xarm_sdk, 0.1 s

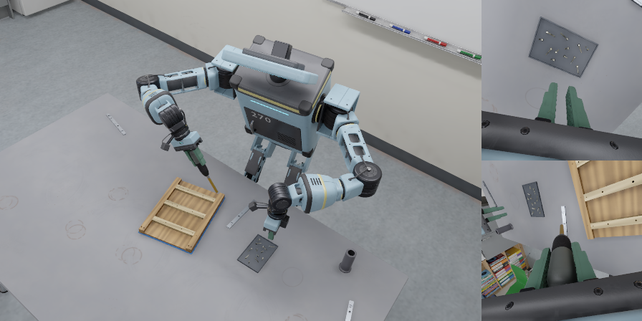R 476 -130 1018, 0 57 -82, 0 -82 -57, 31. L 546 230 904, 0 0 -100, -100 -8 0, 15. Base. Camera 1486 517 2212, -65 -30 -70, -48 87 7
right.set_servo_cartesian([476.3, -130.4, 1017.6, -144.9, 0.1, 0.1])
right.set_gripper_position(237)
left.set_servo_cartesian([545.9, 229.8, 903.9, 179.8, -0.2, -85.4])
left.set_gripper_position(115)
base.move(0.0, 0.0, 0.0)

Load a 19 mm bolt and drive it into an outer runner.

right.set_servo_cartesian([476.1, -130.1, 1018.1, -145.0, 0.1, 0.3])
right.set_gripper_position(0)
left.set_servo_cartesian([562.8, 223.4, 882.4, 179.9, -0.1, -102.1])
base.move(0.0, -0.1, 0.0)
